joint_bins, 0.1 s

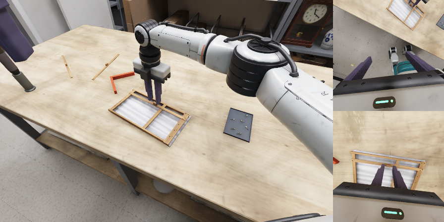R joints 89 -2 -95 39 93 -87 -98, 602 -37 62, 0 -1 -100, -67 -74 0, 30. L joints 141 40 -91 97 136 -115 67, 324 185 416, 0 0 -100, 1 -100 0, 128. Torso joints 277. Base. Camera 148 -13 484, 66 -11 -74, -16 -99 0

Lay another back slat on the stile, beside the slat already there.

130 136 129 141 128 127 135 59 128 128 128 128 128 128 128 255 128 128 128 128
